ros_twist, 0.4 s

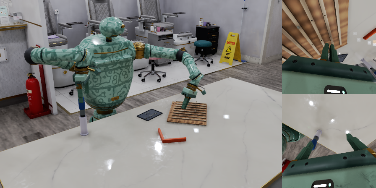R 465 -361 281, -1 0 -100, 76 -65 0, 110. L 538 283 66, -4 -41 -91, 18 -90 40, 6. Base. Camera 1684 -902 816, -75 55 -38, 59 80 0

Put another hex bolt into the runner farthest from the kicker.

right_twist: {linear: {x: 0.000, y: 0.000, z: 0.000}, angular: {x: 0.00, y: 0.00, z: 0.00}}
right_gripper: {position: 0.110}
left_twist: {linear: {x: 0.071, y: 0.057, z: 0.001}, angular: {x: -0.36, y: 0.56, z: 1.86}}
left_gripper: {position: 0.000}
cmd_vel: {linear: {x: 0.000, y: 0.000}, angular: {z: 0.000}}
